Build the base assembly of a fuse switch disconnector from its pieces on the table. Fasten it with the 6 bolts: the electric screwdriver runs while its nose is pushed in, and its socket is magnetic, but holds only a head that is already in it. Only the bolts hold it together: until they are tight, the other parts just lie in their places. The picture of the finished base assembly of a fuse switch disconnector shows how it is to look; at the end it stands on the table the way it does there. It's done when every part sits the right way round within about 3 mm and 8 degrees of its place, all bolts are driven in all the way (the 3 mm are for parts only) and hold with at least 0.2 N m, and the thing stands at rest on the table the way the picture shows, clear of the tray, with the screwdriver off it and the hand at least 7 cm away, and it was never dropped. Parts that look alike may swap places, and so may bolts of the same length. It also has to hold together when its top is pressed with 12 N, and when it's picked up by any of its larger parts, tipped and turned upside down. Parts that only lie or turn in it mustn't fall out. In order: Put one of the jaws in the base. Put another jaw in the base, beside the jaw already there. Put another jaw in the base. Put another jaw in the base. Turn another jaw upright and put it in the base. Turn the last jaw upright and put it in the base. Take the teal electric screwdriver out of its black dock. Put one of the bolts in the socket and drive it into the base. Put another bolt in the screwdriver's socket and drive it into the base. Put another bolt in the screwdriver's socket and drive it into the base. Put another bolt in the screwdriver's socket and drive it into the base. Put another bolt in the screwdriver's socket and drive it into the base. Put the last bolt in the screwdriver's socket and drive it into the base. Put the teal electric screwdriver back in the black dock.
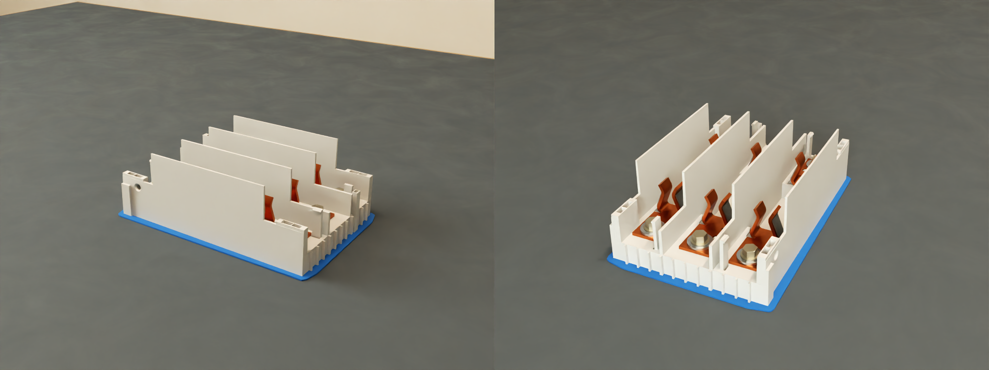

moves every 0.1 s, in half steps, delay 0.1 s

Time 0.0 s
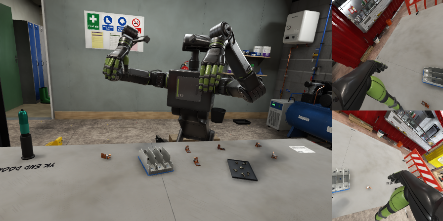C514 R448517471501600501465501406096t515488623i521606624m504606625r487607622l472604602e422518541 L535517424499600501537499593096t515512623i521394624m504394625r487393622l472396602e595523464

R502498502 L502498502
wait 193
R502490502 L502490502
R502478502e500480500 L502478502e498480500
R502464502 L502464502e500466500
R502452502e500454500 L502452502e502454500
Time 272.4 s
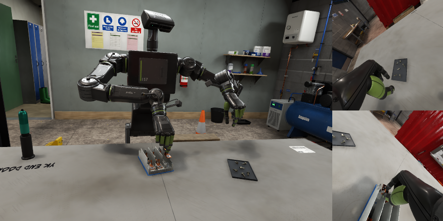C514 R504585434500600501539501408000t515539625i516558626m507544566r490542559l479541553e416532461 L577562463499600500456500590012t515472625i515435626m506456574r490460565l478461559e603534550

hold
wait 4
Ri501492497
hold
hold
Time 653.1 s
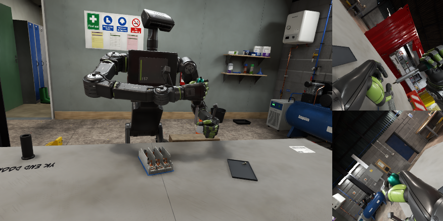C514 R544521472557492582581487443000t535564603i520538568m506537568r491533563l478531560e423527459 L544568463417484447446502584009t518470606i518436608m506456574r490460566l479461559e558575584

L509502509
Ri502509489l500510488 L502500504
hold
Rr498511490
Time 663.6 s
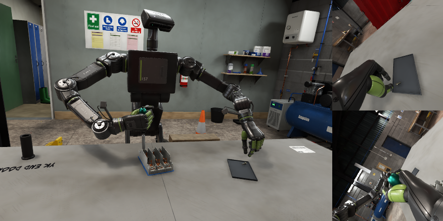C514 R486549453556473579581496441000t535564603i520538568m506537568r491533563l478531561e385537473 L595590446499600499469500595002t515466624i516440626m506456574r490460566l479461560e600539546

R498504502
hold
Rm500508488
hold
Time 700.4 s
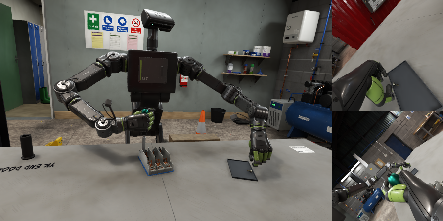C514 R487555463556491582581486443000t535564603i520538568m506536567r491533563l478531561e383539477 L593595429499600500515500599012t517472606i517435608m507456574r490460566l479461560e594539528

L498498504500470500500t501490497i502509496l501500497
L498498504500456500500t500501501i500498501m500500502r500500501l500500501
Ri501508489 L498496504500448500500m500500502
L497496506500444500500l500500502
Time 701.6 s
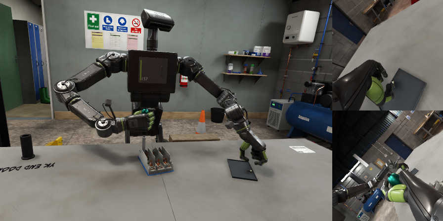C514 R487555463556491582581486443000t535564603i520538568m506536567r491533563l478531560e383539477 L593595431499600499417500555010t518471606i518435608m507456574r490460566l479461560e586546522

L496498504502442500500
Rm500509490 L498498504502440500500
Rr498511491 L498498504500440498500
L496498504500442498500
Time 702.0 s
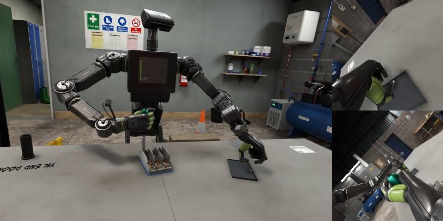C514 R487555463556491582581486443000t535564603i520538568m506537568r491533563l478531560e383539477 L593595432499600499400499508010t518471606i518435608m507456574r490460566l479461560e575548511

L498498504502442500500e457480448
L497498506502442500500
L498496504500448500500
L498496504500456500500
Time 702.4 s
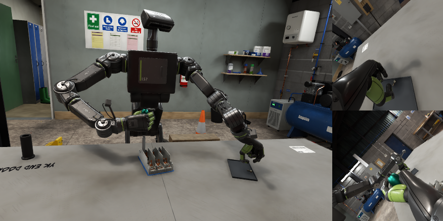C514 R487555463556491582581486443000t535564603i520538568m506537568r490533563l478531560e382540477 L592595432500600499406499466010t518471606i518435608m507456574r490460566l479461560e566543500

L500496504500466500500
L500498504500478500500
hold
Rr499511490
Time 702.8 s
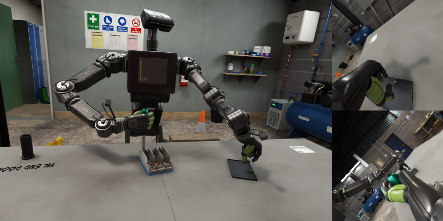C514 R487555463556491582581486443000t535564603i520538568m506537568r490533563l478531560e382540477 L592595432500600499414499450010t518471606i518435608m507456574r490460566l479461560e561540495

hold
Rl500509488
hold
hold
hold
Rm499509490
hold
hold
Rm500508489
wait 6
Rm500508488
hold
hold
hold
hold
hold
Rl501509487
hold
hold
Rm500509490
hold
hold
Rl500509487
Rr499511491
hold
hold
hold
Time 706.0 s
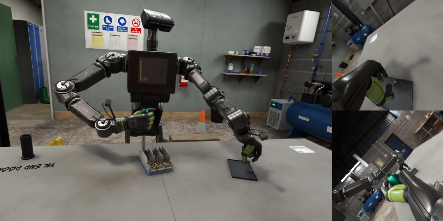C514 R487555463556491582581486443000t535564603i520538568m506537568r491533563l478531561e382540477 L592595432500600499413499450010t518471606i518435608m507456574r490460566l479461560e561540495

hold
hold
Rm500509491
hold
hold
hold
hold
Rr499510490l499508487
hold
Rm500508489
hold
hold
Rl500509488
hold
Rl501509488
hold
hold
hold
hold
Ri501509490
Rm499508488
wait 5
Rm500509490
Rr498511491
hold
hold
hold
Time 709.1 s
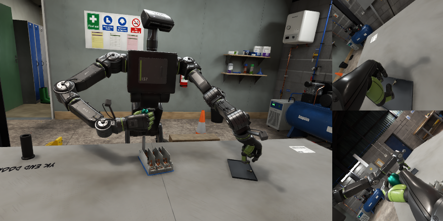C514 R487555463556491582581486443000t535564603i520538568m505536567r490533563l478531561e382540477 L592595432500600499413499450010t518471606i518435608m507456574r490460566l479461560e561540495

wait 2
Rm500509490
Ri500508489
L498500504t500499500i500501500
Rr499511490 L498508504500498500500t500496499i500504499m500500499r500500499l500500499
Rl500508487 L498518504500494498500t500493497i501507497m500500497r500500497l500500497
Rm500509491 L500528504498492498500t500500501i500500501m500500499r500500499l500500499
L499534506500494500500t500502501i500498501m500500501r500500501l500500501
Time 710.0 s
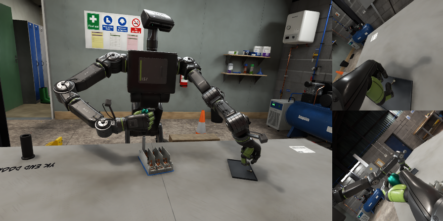C514 R487555463556491582581486443000t535564603i520538568m505536567r491533563l478531561e382540477 L592599433500600499415500447003t518466605i518440606m507456572r490460564l479461558e559539494

Ri501508489 L499532506500496500500
L501522506
L501512506r500500501
L502504504
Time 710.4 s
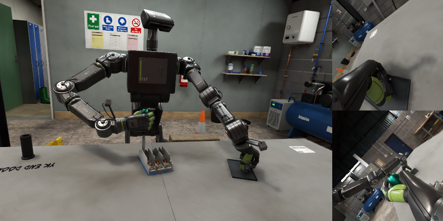C514 R487555463556491582581486443000t535564603i520538568m505537568r491533563l478531560e382540477 L592605433501600499416500445008t518469606i518437607m507456574r490460566l479461559e555538492

hold
Li499499501
Rm500508489
L498502504
Li499498502
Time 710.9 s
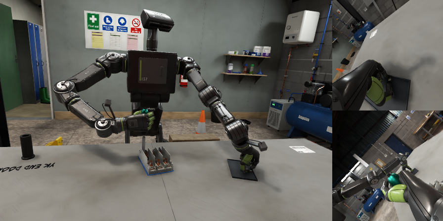C514 R487555463556491582581486443000t535564603i520538567m505537568r491533563l478531560e382540476 L592605433501600499416500445008t518469606i518437607m507456574r490460566l479461559e554537491

hold
L500500504
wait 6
Rm500508489
hold
Rr499511490 Lt500499500i500501500
Rl500509488 Lt500497499i500503499m500500498r500500498l500499499
Lt500496499i500504499m500500497r500500497l501500497
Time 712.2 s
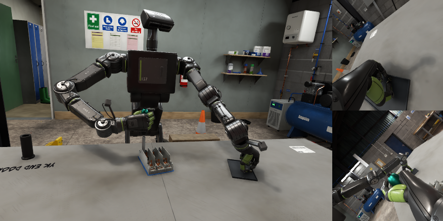C514 R487555463556491582581486443000t535564603i520538568m505537568r491533563l478531560e382540476 L592605433501600499416500445008t518469606i518436608m507456574r490460566l479461559e554537491

Lm500500497r500500497l501500497
Lt500497499i500502499m500500497r500500497l501500497
Li500502499m500500497r500500497l500500498
L499496506m500500497r500500497l500500498
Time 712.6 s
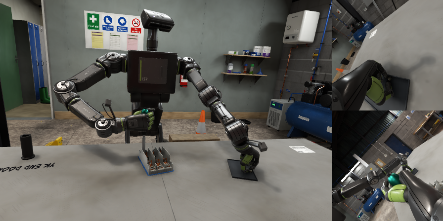C514 R487555463556491582581486443000t535564603i520538568m506536567r491533563l478531561e382540477 L592605433501600499416500445002t518465605i518440606m507456570r490460562l479461556e554537491

Lt500499500m500500497r500500497l500500498
Rl501509487 Lt500499500i500501500m500500497l500499498
Lt500498500i500502500m500500497r500499498
Lt500499500m500499498l500499499
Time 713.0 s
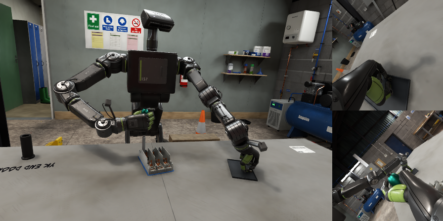C514 R487555463556491582581486443000t535564603i520538568m506536567r491533563l478531561e382540477 L592605433500600499416500445000t518463605i519442606m507456566r490460559l479460553e555538492

Lt500498500r500499499l500499499
Li500501500r499499499
Li500501500
Lt500499500
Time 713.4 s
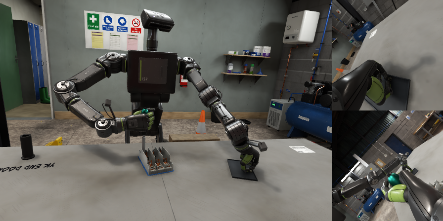C514 R487555463556491582581486443000t535564603i520538568m506536567r491533563l478531561e382540477 L592605433500600499416500445000t518462605i519444606m507455565r490458558l478459552e555538492

Rl500509487 Li500502500
Lt500498499
hold
Li500501500
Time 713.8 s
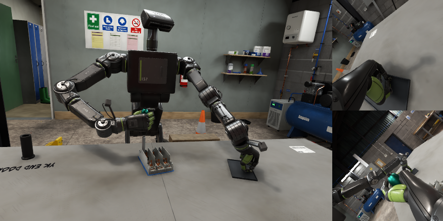C514 R487555463556491582581486443000t535564603i520538568m506536567r491533563l478531561e382540477 L592605433501600499416500445000t518461605i519445606m507455565r490458558l478459552e555538492

Rm500509491 L495498506i500502500
L491498507
L487498509t500499501
L487496509t500498500
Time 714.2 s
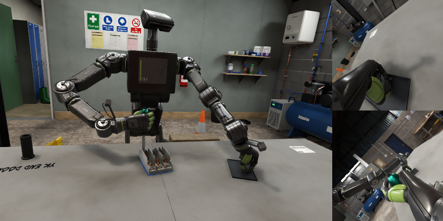C514 R487555463556491582581486443000t535564603i520538568m506537568r491533563l478531561e382540477 L591605433501600499416500445000t518460604i519446607m507455565r490458558l478459552e556540493

L491498507
Rm499509490 L495498506t500499500i500500499m500500501r500500501l500500501
Lt500502501i500499501m500502503r500502503
Rl499508487 Lt500509503i499492501m500502504l500501502
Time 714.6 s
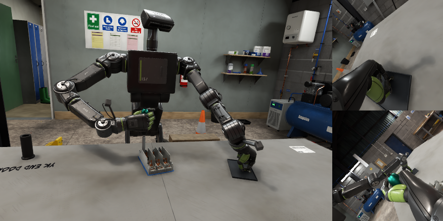C514 R487555463556491582581486443000t535564603i520538568m505537568r491533563l478531561e382540477 L589605434501600499416500446000t518459605i519446607m507455565r490458558l478459552e556541494

Lt500509503m500500503r501502503l501502503
Lt500507501m499499506r500500502l501502503
Rm500508489 Lr500500502l501501503
Lm500500505r500500502
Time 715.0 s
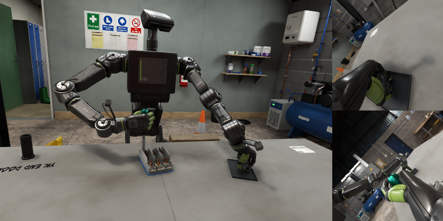C514 R487555463556491582581486443000t535564603i520538567m505537568r491533563l477531560e382540477 L589605434500600499416500445006t518468607i518438608m506456571r490460562l479461556e556541494

Lm500500502r500500502l500500502
Ri501509489l501509488 L498494504r500500502l500500502
L498490504r500500502
L500482504
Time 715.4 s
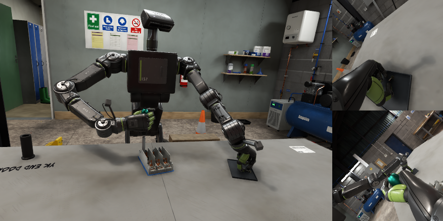C514 R487555463556491582581486443000t535564603i520538567m505537568r491533563l478531560e382540477 L589605434501600499416500445006t518468607i518438608m506457574r490460564l479461558e557542494

Rm500508489 L502472504r500499501
L502470504l500500501
L502476504
L500482504
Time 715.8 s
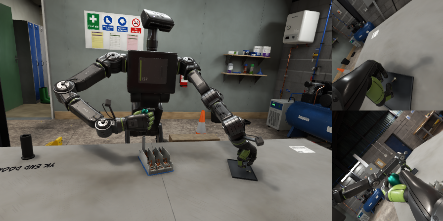C514 R487555463556491582581486443000t535564603i520538567m505537568r491533563l478531560e382540477 L589600434501600499416500445006t518468607i518438608m506457574r490460566l479461559e559542496

hold
hold
hold
Rm500509489 L500498502
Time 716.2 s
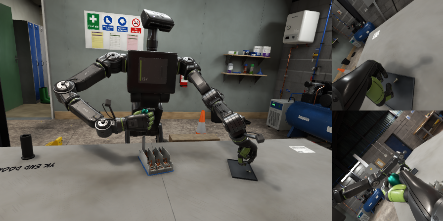C514 R487555463556491582581486443000t535564603i520538567m505536567r491533563l478531561e382540477 L589598434500600499416500445006t518468607i518438608m506457574r490460566l479461560e560542496

hold
hold
Rm500509490
hold
hold
hold
Rr498511491
hold
Rm500509491
hold
hold
hold
hold
hold
hold
hold
Rr499510490
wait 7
Rl500508487
hold
hold
hold
Rm499509490
hold
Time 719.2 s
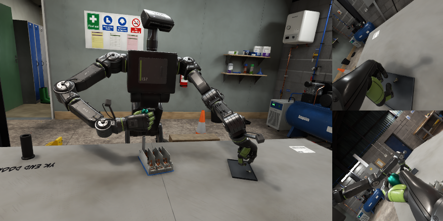C514 R487555463556491582581486443000t535564603i520538568m505537568r491533563l478531560e382540477 L589598434500600499416500445006t518468607i518438608m506457574r490460566l479461560e560542496

Ri501509490
hold
hold
Rr499511491
Rm500508489
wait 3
Rl500509488
Rm500509489
hold
Ri501508489
hold
Rm500509490
Rr499510490
hold
hold
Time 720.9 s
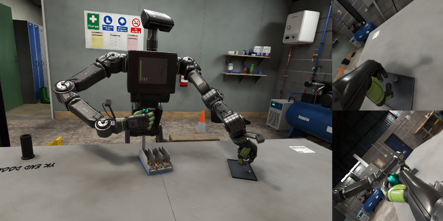C514 R487555463556491582581486443000t535564603i520538568m506536567r491533563l478531561e382540477 L589598434500600499416500445006t518468607i518438608m506457574r490460566l479461560e560542496

hold
hold
Rl501509487
hold
Rm500509491
hold
hold
hold
hold
Rl500508487
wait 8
Rm500509490
L502496502500502500500t500501500i500499500
L502492500500506500500
L504488498500508500500
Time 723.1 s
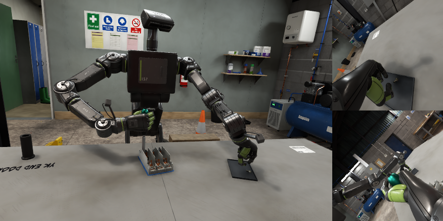C514 R487555463556491582581486443000t535564603i520538568m506537568r491533563l478531560e382540477 L589598434500600499416500446007t518469607i518438608m506457574r490460566l479461560e560542496

L504488496500510502500
L504488496498510502500
L504488498500510500500
Ri500508489 L504492500500508500500
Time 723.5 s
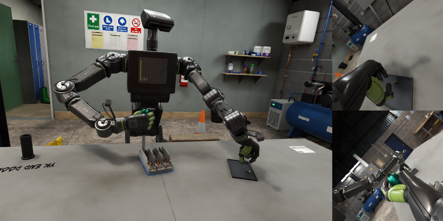C514 R487555463556491582581486443000t535564603i520538568m506537568r491533563l478531560e382540477 L590596433500600499412499452008t518469607i518437608m506456574r490460566l479461560e561542497

hold
Rm499508489
hold
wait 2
Rm500509490
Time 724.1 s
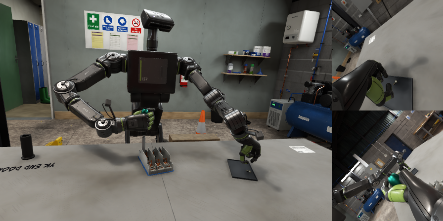C514 R487555463556491582581486443000t535564603i520538568m505536567r490533563l478531560e382540477 L591595433500600499411499455008t518469607i518437608m506456574r490460566l479461560e562542497

hold
hold
hold
Ri501508489
hold
Rm500509491
hold
hold
hold
Rr498511491
hold
Rl500509488
hold
hold
hold
hold
hold
Rr499510490
hold
hold
Rm500510491
hold
hold
hold
Rm500509490
hold
Rl500508487
Rr499511490
hold
hold
Rm500508489
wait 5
Rl500509487
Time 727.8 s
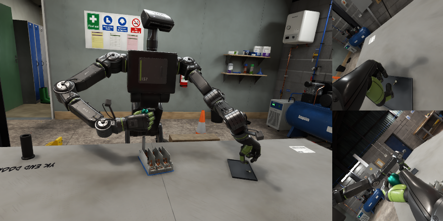C514 R487555463556491582581486443000t535564603i520538568m505537568r491533563l478531560e382540477 L591595433500600499411499455008t518469607i518437608m506456574r490460566l479461560e562542497

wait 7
Rl501509487
hold
Rm500509491
hold
hold
hold
hold
hold
Rm499509491
hold
Rr499511491l500509488
hold
hold
hold
hold
Rm500509490
hold
hold
hold
Rm500508489
Rl499508487
Rr499510490 L500500502
L500508502
L500520502
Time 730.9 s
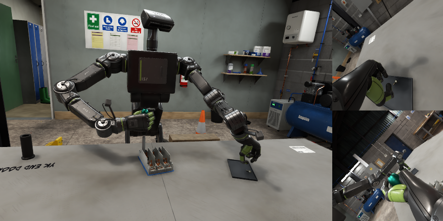C514 R487555463556491582581486443000t535564603i520538568m505536567r491533563l478531560e382540477 L591596433500600499411499455008t518469607i518437608m506456574r490460566l479461560e562542497

L500530502
L500532502
Rl501509487 L500528502
L500520502
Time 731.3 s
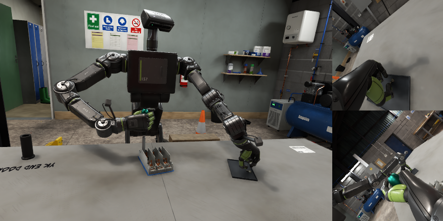C514 R487555463556491582581486443000t535564603i520538567m505536567r491533563l477531560e382540477 L591602432500600499411499455008t518469607i518437608m506456574r490460566l479461560e560543496

L498512502
L500504502
Rm500509491
Rr498511490 L500500504
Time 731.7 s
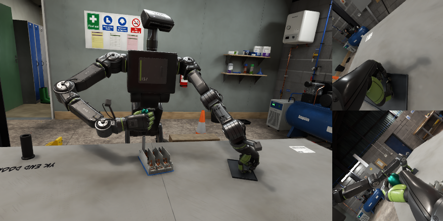C514 R487555463556491582581486443000t535564603i520538568m505536567r491533563l478531560e382540477 L591605432500600499411499455008t518469607i518437607m506456574r490460566l479461560e558542495

hold
Li499499501
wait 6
Rm500510491 Li499499501
hold
Rr499511491
hold
Li499498500
Rm500509490 Lt500499499i500501499
Lt500496499i500503499m500500499r500500499l500499498
Lt500496498i500504499m500500497r500500497l501500497
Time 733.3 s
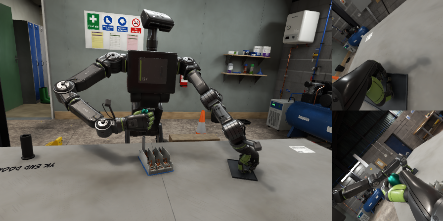C514 R487555463556491582581486443000t535564603i520538568m506537568r491533563l478531560e382540477 L591605432500600499411499455008t518469607i518437607m506456574r490460566l479461560e558542495

Li500503499l501500497
Lt500498499i500502499m500500497r500500497l501500497
Li500502500m500500497r500500497
Li500502500m500500497l500500498
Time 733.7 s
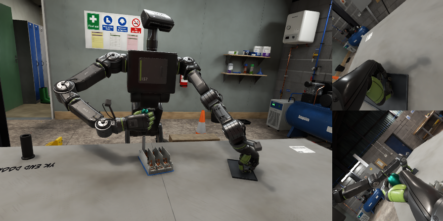C514 R487555463556491582581486443000t535564603i520538568m506537568r491533563l478531560e382540477 L591605432500600499411499455002t518465605i518440606m506456570r490460562l479461556e558542495

Rm500508489 Lt500499500i500502500m500500497r500500497l500500498
Li500502500m500500497r500499498l500499498
Rl500509488 Lt500498500i500502500r500499498
Rr499510490 Li500502500m500499498l500499499
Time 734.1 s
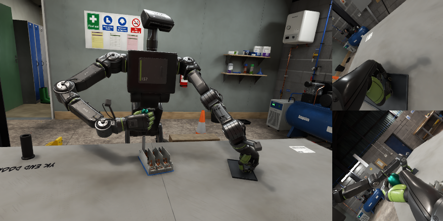C514 R487555463556491582581486443000t535564603i520538568m506537568r491533563l478531560e382540477 L591605432500600499411499455000t518464605i518441607m506456566r490459559l479460554e558542495

Lt500498500i500502500r500499499l500499499
Li500502500r500499499
hold
Lt500499500i500502499
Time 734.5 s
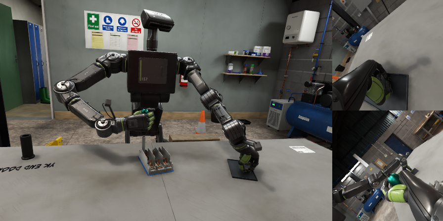C514 R487555463556491582581486443000t535564603i520538568m506536567r491533563l478531561e382540477 L591605432500600499411499455000t518462605i519443607m506455565r490458558l479459553e558542495

Lt500499500i500502499
hold
Lt500499500i500502500
Lt500499500
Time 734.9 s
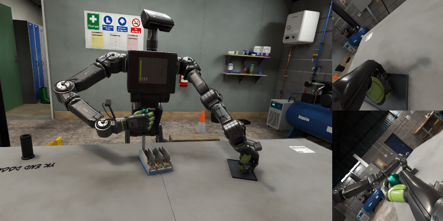C514 R487555463556491582581486443000t535564603i520538568m506536567r491533563l478531561e382540477 L591605432500600499411499455000t518461605i519444606m506456565r490458558l479459552e558542495

hold
Rm500509491 Lt500498500i500502500
L496500504t500498499
L493500505
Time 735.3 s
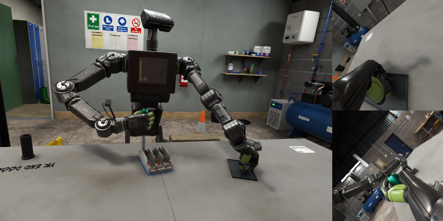C514 R487555463556491582581486443000t535564603i520538568m506536567r491533563l478531561e382540477 L590605432500600499411499455000t518461605i519445607m506456565r490458558l479459552e558543496

Rl500508487 L493500505t500497499i500503499
Rm499509491 L495498506t500499499i500502499
Lt500500501i500500499
Lt500502500i500498499
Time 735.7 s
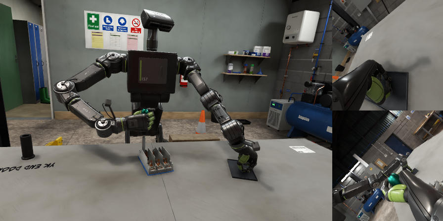C514 R487555463556491582581486443000t535564603i520538568m505537568r491533563l478531560e382540477 L589606433500600499411499455000t518461605i519444607m506456565r490458558l479459552e558544496

Lt500505501i499496500
Lt500507500i499494500m500500502r500501502l500501501
Lt500506501i499495501m500501505l500502503
Rm500509490 Lm500500506r500503504l501503503
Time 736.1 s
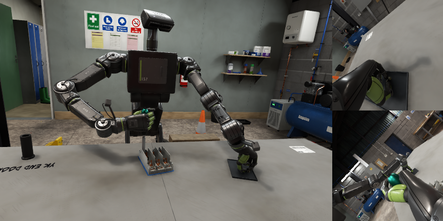C514 R487555463556491582581486443000t535564603i520538567m505537568r491533563l478531560e382540477 L589606433500600499411499455005t518467606i518439606m506456567r490459559l479460554e558544496

Li499497501m500500505l500501505
L500496504i500498501m500501504r500501503
L500490504m500501503r500500502
Ri501509490r499511491 L500482502m500500502r500500502l500500502
